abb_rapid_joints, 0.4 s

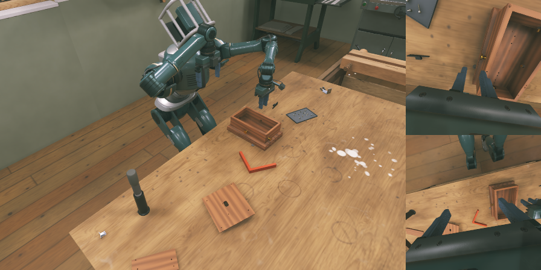R joints 121 37 -72 106 -53 115 -98, 324 -138 339, 0 0 -100, 0 100 0, 110. L joints 104 35 -98 99 -79 88 -119, 464 130 120, 1 0 -100, -4 -100 0, 30. Torso joints 255. Base. Camera 1052 -910 905, -54 54 -65, 73 69 -5
T_ROB_R: MoveAbsJ [120.7,36.9,-71.9,105.9,-52.9,115.1,-98.3], vmax, fine, tool0;
T_ROB_R: g_MoveTo 110.0;
T_ROB_L: MoveAbsJ [104.4,34.6,-98.4,98.7,-78.7,88.0,-119.2], vmax, fine, tool0;
T_ROB_L: g_MoveTo 29.7;
Set_torso [255.5];
Set_base [0.0,0.0,0.0];

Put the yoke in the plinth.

T_ROB_R: MoveAbsJ [120.8,36.8,-72.0,105.9,-52.9,115.1,-98.2], vmax, fine, tool0;
T_ROB_L: MoveAbsJ [104.4,34.7,-98.4,98.7,-78.7,88.0,-119.2], vmax, fine, tool0;
Set_base [0.0,52.3,-0.1];
